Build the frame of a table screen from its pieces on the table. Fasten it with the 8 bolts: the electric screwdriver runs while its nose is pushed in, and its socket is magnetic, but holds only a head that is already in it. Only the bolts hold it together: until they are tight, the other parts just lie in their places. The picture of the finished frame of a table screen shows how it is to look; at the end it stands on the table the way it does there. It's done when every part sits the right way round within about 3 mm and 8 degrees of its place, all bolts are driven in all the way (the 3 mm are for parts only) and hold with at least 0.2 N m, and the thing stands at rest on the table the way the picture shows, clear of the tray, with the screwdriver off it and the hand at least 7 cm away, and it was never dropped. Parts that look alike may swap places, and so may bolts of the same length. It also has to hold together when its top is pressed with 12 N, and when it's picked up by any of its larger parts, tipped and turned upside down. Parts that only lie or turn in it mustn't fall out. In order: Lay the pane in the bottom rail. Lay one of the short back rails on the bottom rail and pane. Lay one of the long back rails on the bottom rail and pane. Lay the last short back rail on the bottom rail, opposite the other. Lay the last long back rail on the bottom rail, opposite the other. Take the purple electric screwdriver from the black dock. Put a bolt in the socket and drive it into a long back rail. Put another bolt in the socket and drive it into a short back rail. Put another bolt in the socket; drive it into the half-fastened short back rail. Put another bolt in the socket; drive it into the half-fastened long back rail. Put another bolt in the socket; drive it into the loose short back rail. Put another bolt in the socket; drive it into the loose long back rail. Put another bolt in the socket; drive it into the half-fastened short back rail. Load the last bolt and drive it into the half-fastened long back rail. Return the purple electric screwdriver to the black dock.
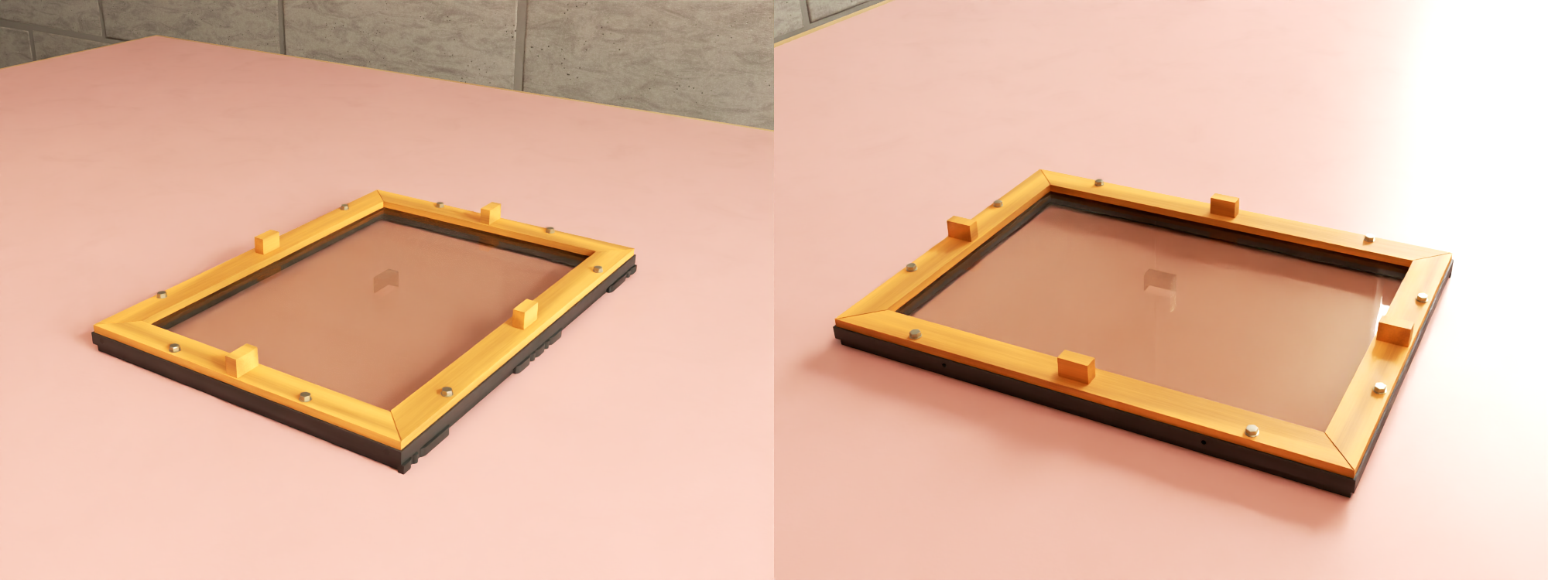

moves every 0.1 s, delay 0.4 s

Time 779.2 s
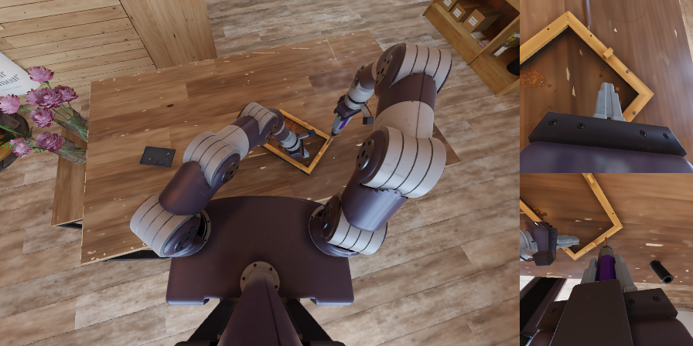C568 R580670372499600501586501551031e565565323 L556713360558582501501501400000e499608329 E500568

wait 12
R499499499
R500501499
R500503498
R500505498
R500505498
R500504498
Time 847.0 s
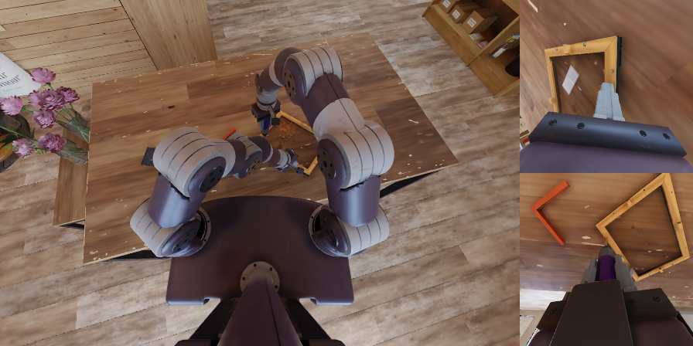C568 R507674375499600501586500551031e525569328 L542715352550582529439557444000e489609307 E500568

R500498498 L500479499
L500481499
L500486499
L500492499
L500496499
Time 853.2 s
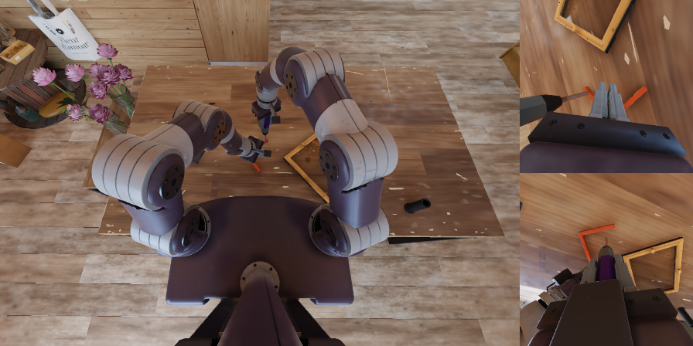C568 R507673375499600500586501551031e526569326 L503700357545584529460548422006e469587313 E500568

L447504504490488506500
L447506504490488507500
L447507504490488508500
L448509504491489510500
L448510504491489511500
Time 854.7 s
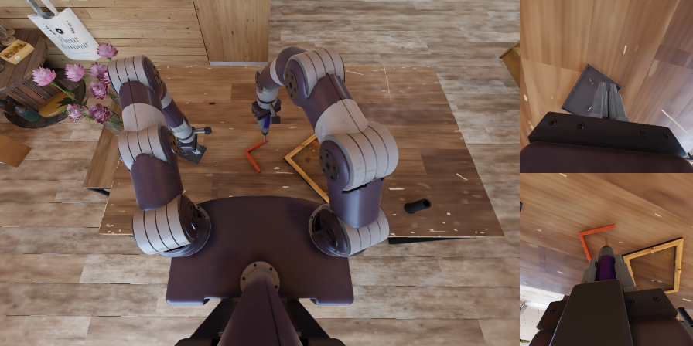C568 R507673375499600501586500551031e526569326 L428710363503600502505502400006e433586341 E500568

hold
hold
hold
hold
hold
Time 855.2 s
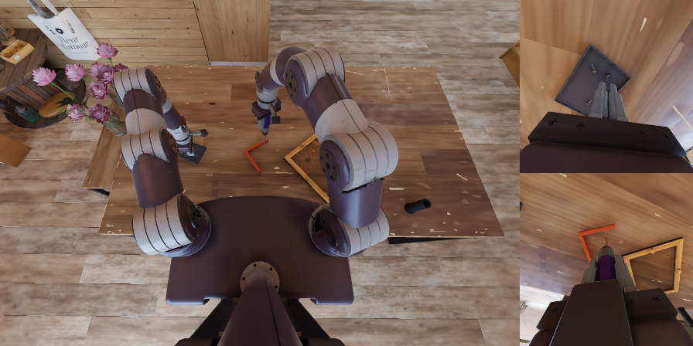C568 R507673375499600500586500551031e526569326 L420716364495600499510500400006e431593342 E500568

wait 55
L501500499
L501502499500501500500
L502504499
L502507499500501500500
L502509499500502500500
L502509499
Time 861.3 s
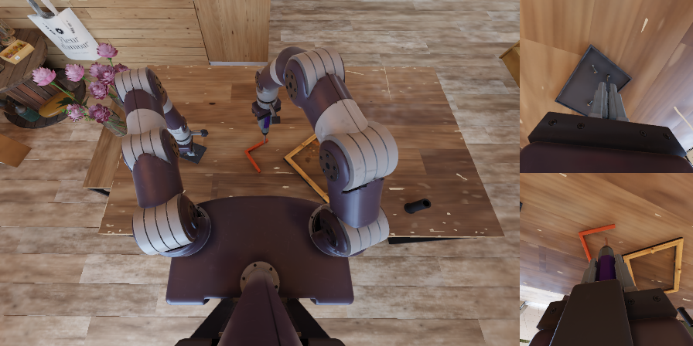C568 R507673375499600500586500551031e526569326 L420717364495600499510500400006e431593342 E500568

L501506499
L501503499
hold
hold
L500499499501500500494
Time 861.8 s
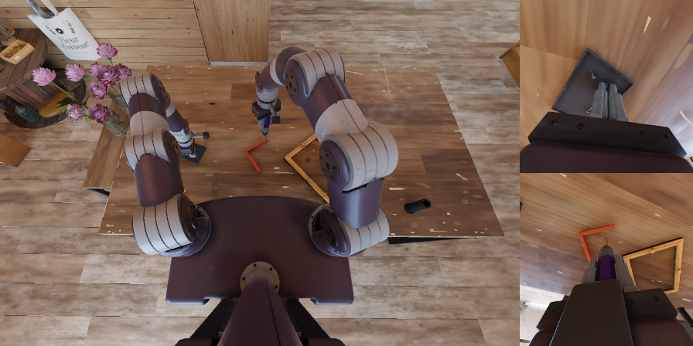C568 R507673375499600500586500551031e526569326 L421721364495600499507499400006e431597342 E500568

hold
hold
L501499499
hold
hold
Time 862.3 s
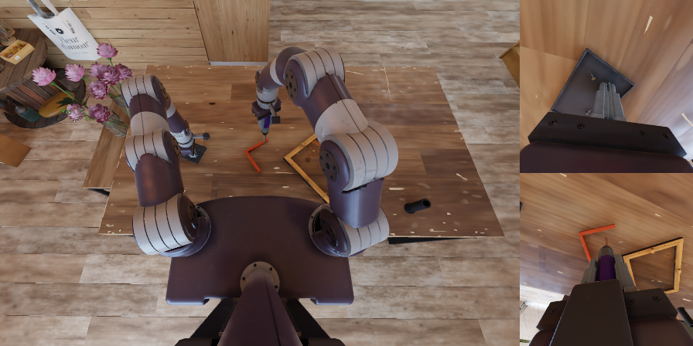C568 R507673375499600500586500551031e526569326 L421722364495600500507500400002e431598342 E500568

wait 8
R502496498 L501497499
R504493496499500501500 L501494499
R507489492497501502500 L503489498
R510485489496501503500 L507484496500501499500
R513480487496501504500 L515481494500501497500
R515477484495502504500 L523480492499500494500
R517477483494502504500 L533480489500500492500
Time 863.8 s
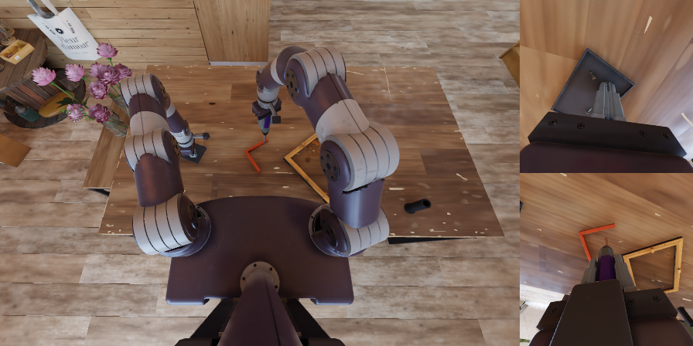C568 R507672374499600500586501551031e527568326 L421721364495600500507500400001e431597342 E500568

R517478482493502505500 L541481487500501490500
R518480481494503506500 L544484486500501489500
R519481480494504506500 L546486486500501488500
R519483479494505507500 L547487486500501488500
R519486480495505507500 L548488486501501488500
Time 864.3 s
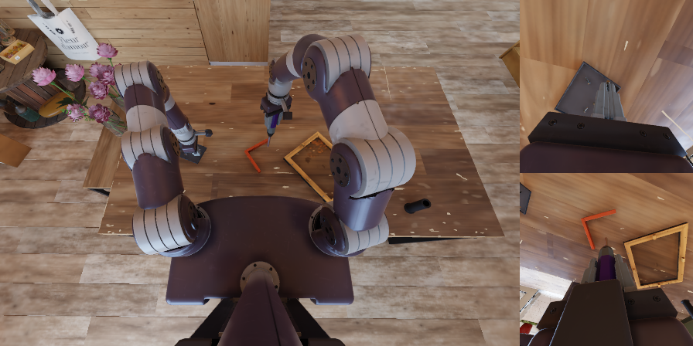C568 R514663368492599492587511548031e533560322 L430712361502600500507500400001e434587342 E500568

R520490480496506508500e518488493 L550490486501501488500
R521492479496507508500 L551492485500501487500
R521495480497508508500 L551494483500501487500
R520499480498509508500 L550495483501501487500
R519502481498509508500 L550496483501501488500
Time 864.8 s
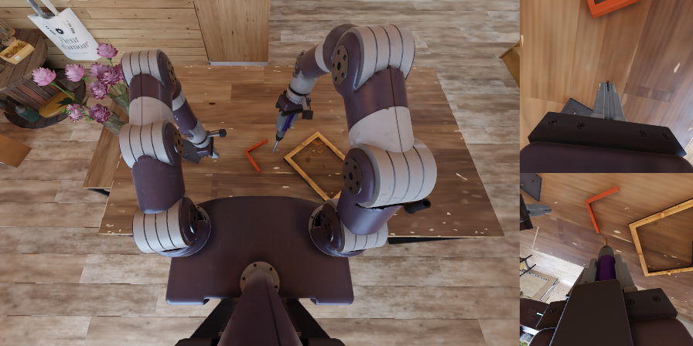C568 R523654358478596483588527539031e543553316 L454705355521598501505500400001e444580340 E500568

R518505481499509507500 L550498483500501488500e525509502
R517508482500510506500 L550501483500501487500
R516511484500510506500 L550503484501500487500
R516513485501510506500 L549505483501500488500
R515513486501511506500 L547506483501501488500
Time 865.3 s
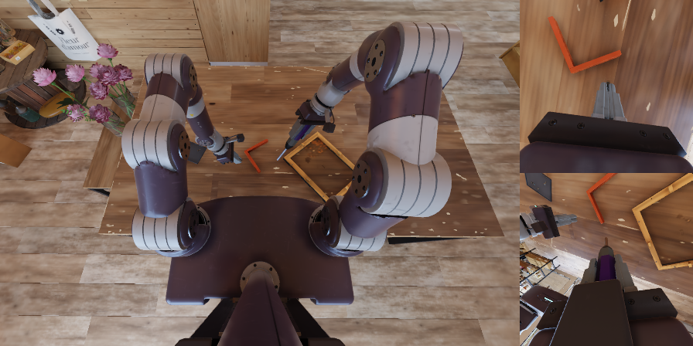C568 R534654348461591483587542524031e553549312 L481702347541591501503500400001e456581338 E500568

R513513487501510505500 L541506485501501489500
R512512488501508504500 L535505487500501490500
R509509491501506502500 L526503491500500492500
R505505494501504501500 L516502494500500495500
R502501497 L508501497
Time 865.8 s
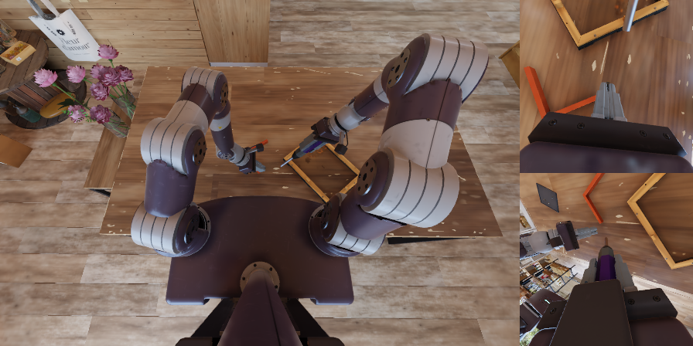C568 R542662340448585493585552508031e562553310 L507706339559581501501500400001e472590337 E500568

R500499498
L499499499500500499500
L499499499
hold
hold
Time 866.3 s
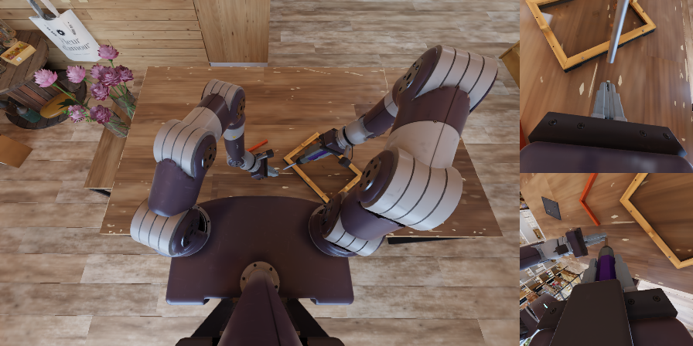C568 R547667337444583500583556501031e567556309 L519708335568574500501500400001e480596336 E500568

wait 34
R499499499
R497501499
R496504498
R494507497
R493508497
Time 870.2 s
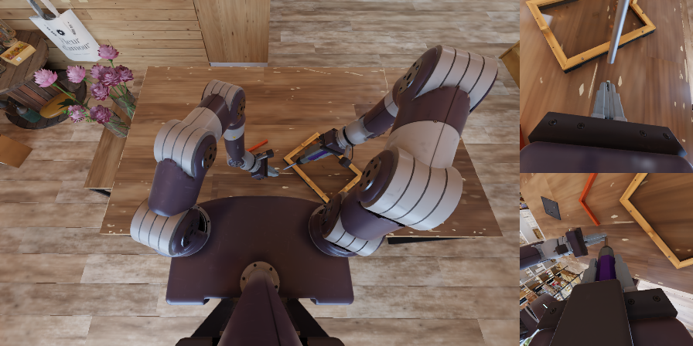C568 R547667336444583500583556501031e567556309 L519708335568573500501500400001e480596336 E500568

R493508497
R494506497
R495504498500501501500
R497503498 L499498499
R497502498500500500500
